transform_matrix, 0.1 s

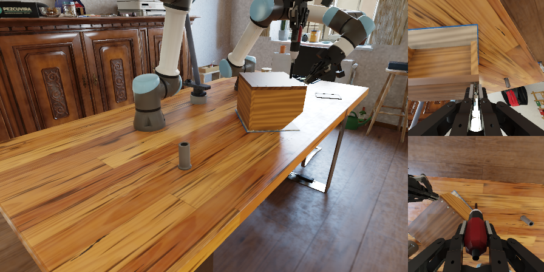R 610 -178 420, 1 1 -100, 7 -100 -1, 30. L 623 2 235, -48 -46 -75, 66 -75 4, 6. Camera 989 -1129 489, -58 69 -43, 76 64 1
right matrix: 0.998 0.066 0.007 0.610 0.066 -0.998 0.009 -0.178 0.007 -0.008 -1.000 0.420; gripper: 0.030
left matrix: 0.580 0.661 -0.475 0.623 0.473 -0.749 -0.464 0.002 -0.663 0.045 -0.747 0.235; gripper: 0.006

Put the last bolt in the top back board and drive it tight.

right matrix: 0.998 0.066 0.006 0.610 0.066 -0.998 0.009 -0.178 0.006 -0.009 -1.000 0.421; gripper: 0.020
left matrix: 0.513 0.666 -0.542 0.625 0.408 -0.745 -0.528 0.004 -0.755 0.050 -0.654 0.232; gripper: 0.000
